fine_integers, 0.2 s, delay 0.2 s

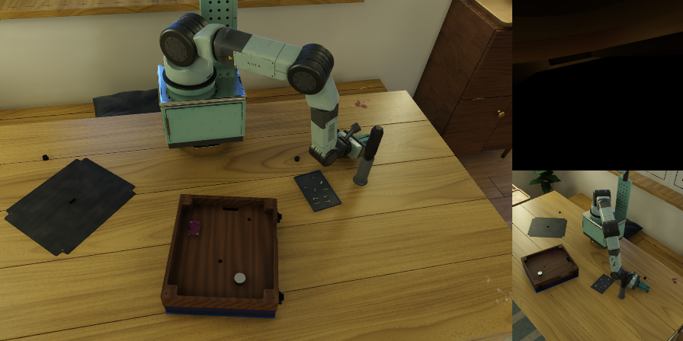R 122 558 29, -40 89 -24, -91 -41 -1, 6. Camera 1063 -76 973, -66 17 -73, 20 98 5
12215,55831,2921,-17265,11080,13459,617

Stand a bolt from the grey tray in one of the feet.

12183,55815,2966,-17228,11126,13428,2117
